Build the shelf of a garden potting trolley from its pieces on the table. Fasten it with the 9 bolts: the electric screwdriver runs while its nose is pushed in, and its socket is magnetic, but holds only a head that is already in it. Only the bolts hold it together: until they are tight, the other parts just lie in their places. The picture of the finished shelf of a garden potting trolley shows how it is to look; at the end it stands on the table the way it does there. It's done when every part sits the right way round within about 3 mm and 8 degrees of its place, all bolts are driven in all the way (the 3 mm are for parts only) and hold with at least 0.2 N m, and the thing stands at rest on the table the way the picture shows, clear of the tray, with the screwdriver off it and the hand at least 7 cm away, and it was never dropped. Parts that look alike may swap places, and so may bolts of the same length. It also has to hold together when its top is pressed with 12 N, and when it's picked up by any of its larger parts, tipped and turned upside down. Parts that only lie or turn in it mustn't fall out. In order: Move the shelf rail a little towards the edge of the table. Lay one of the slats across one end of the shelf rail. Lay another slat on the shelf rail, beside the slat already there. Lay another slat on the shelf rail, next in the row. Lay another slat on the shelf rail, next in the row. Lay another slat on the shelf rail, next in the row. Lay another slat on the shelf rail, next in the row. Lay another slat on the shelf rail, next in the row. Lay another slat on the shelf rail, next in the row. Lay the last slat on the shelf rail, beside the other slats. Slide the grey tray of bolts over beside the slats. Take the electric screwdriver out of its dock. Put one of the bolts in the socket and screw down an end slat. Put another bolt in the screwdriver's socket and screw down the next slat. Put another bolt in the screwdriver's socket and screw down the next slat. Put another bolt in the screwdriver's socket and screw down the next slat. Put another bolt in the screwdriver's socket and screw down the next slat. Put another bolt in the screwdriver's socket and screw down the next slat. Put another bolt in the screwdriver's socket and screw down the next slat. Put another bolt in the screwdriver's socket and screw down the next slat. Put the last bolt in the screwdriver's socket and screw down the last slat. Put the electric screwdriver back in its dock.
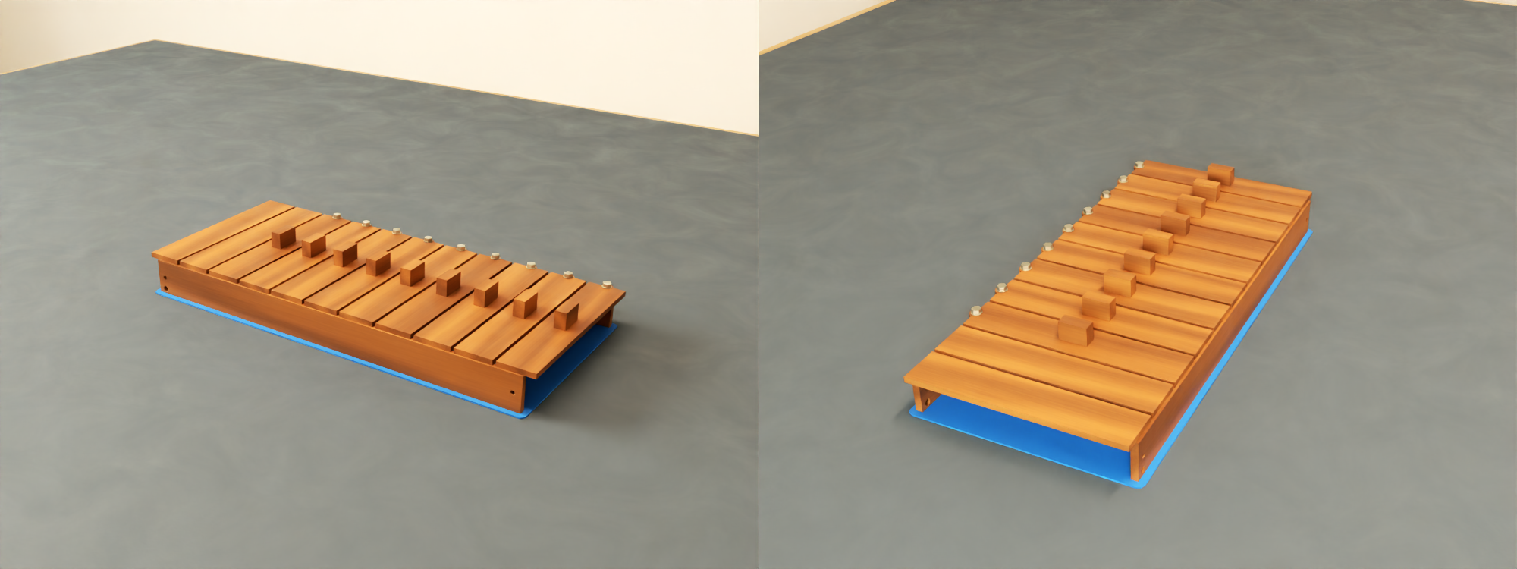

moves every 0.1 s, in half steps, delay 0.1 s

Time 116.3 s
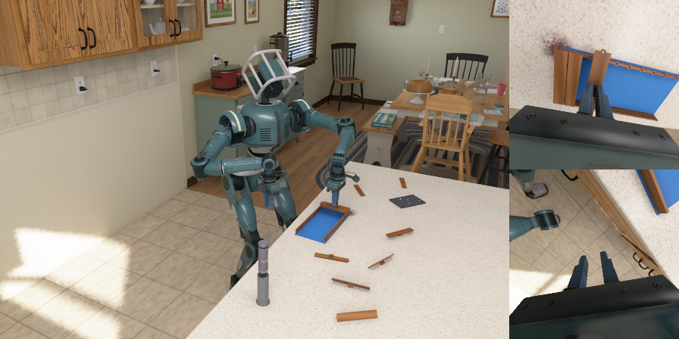C523 R515730681501600500552499414024e440683690 L589730688499600500446499416007e612660758

L495532532
L496530519
L498524509
L498518502
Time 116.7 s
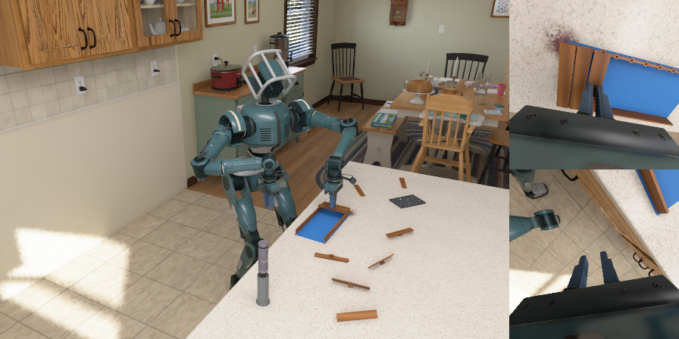C523 R515730681501600500552499414024e440683690 L588736694501600498446499416007e616662761

L500512500500500498500
L500508498
hold
hold
